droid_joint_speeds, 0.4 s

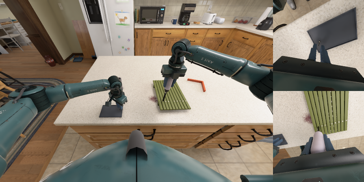R joints 85 38 -81 89 -95 96 48, 515 -187 195, 2 0 -100, 4 -100 0, 33. L joints 71 29 -90 90 -107 80 -155, 472 113 36, 0 0 -100, 60 80 0, 14. Torso joints 376. Base. Head 0 45. Camera 111 0 546, 71 0 -71, 0 -100 0

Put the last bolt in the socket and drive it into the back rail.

[-0.01, 0.00, -0.01, 0.00, -0.01, -0.01, 0.00, 1.00, 0.00, 0.00, 0.00, 0.00, 0.00, 0.00, 0.00, 0.87, 0.000, 0.000, 0.000, 0.000, 0.00, 0.00]
